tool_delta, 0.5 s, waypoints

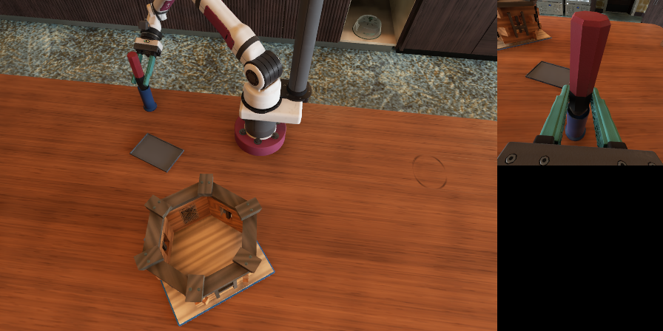R -350 806 829, -19 42 -89, -98 0 21, 30. Camera 936, 0 85 53, 100 0 0

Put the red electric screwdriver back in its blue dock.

R500501500500500500526
